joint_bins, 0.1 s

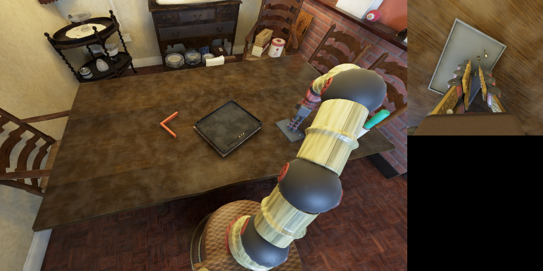R joints 44 28 24 75 0 53 -84, 506 -465 782, 0 0 -100, 64 -77 0, 15. Torso joints 46. Base. Camera 46 170 1528, 56 -13 -82, -22 -97 0

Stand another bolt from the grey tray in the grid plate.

128 128 128 128 128 128 128 15 128 128 128 128
